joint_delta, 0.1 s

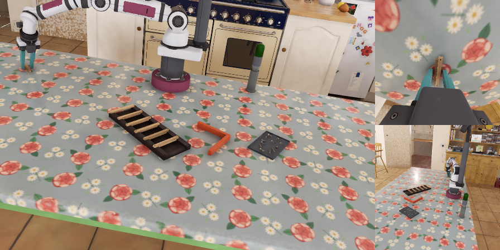R joints 77 77 37 -33 64 -133, 88 -615 15, -17 -26 -95, 73 -68 6, 25. Camera 1395 191 644, -86 -6 -51, -13 98 12

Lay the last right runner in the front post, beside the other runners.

R500500500500500500496
